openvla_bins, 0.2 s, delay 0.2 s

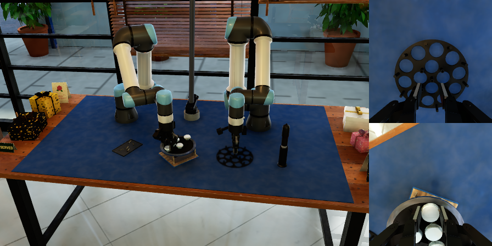R -87 115 1853, 4 87 49, -82 -25 51, 36. L 263 125 1877, 4 86 50, 2 -51 86, 36. Camera 1867, -4 -87 -49

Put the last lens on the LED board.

128 128 128 128 128 128 59 128 128 128 128 128 128 106
